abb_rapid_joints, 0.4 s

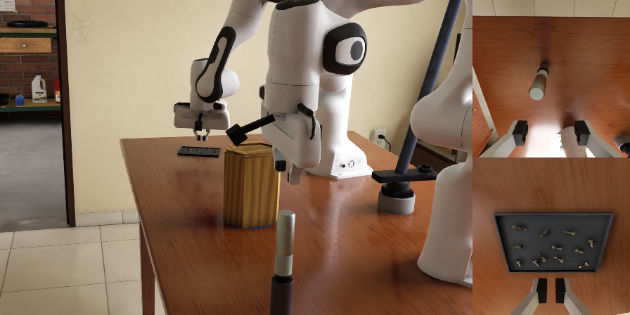R joints -28 21 -8 141 10 18 64, 430 -653 50, 0 0 -100, 95 -32 0, 10. L joints -37 -11 19 134 4 56 -20, 517 501 304, 0 -1 -100, 1 -100 1, 56. Camera 859 1436 626, -25 -92 -29, -97 25 3
T_ROB_R: MoveAbsJ [-28.3,21.4,-8.3,141.3,9.6,18.0,63.7], vmax, fine, tool0;
T_ROB_R: g_MoveTo 9.6;
T_ROB_L: MoveAbsJ [-36.7,-10.7,18.9,134.4,4.4,55.8,-20.3], vmax, fine, tool0;
T_ROB_L: g_MoveTo 55.7;

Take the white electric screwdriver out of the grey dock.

T_ROB_R: MoveAbsJ [-28.3,21.4,-8.2,141.3,9.6,18.0,63.7], vmax, fine, tool0;
T_ROB_R: g_MoveTo 9.8;
T_ROB_L: MoveAbsJ [-37.6,-5.9,17.9,134.4,2.5,51.2,-21.2], vmax, fine, tool0;
